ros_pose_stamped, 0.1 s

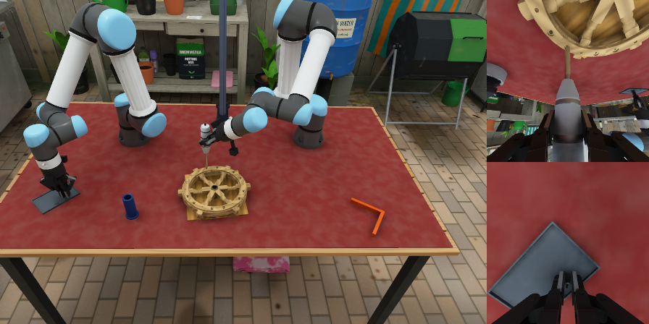R 451 -606 28, -1 2 -100, -2 100 2, 10. L 328 -54 199, -44 -63 -64, 81 -59 2, 37. Camera 1388 25 1001, -76 5 -65, 3 100 4
right_pose: {position: {x: 0.4506, y: -0.6059, z: 0.0284}, orientation: {x: 0.012, y: -1.000, z: -0.012, w: 0.003}}
right_gripper: {position: 0.0100}
left_pose: {position: {x: 0.3284, y: -0.0542, z: 0.1993}, orientation: {x: 0.809, y: 0.409, z: -0.373, w: 0.198}}
left_gripper: {position: 0.0370}

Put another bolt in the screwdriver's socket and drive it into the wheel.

right_pose: {position: {x: 0.4505, y: -0.6057, z: 0.0279}, orientation: {x: 0.012, y: -1.000, z: -0.012, w: 0.003}}
left_pose: {position: {x: 0.3279, y: -0.0538, z: 0.1977}, orientation: {x: 0.809, y: 0.411, z: -0.371, w: 0.196}}
left_gripper: {position: 0.0272}
